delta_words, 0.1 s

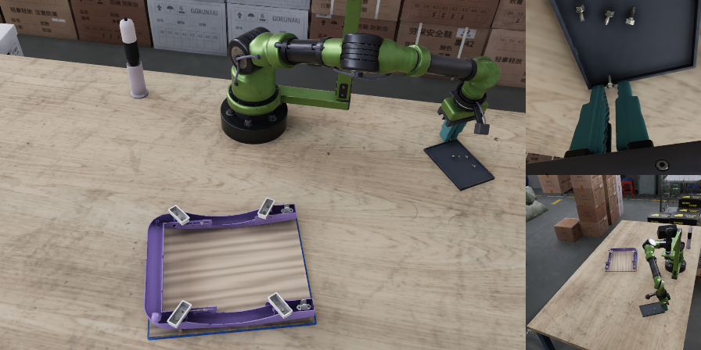R 458 939 1068, -7 98 20, -94 1 -34, 12. Camera 961, 0 71 70, 100 0 0

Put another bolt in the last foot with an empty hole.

R left 1 away 2 tipnear 5 ccw 1 tipright 2
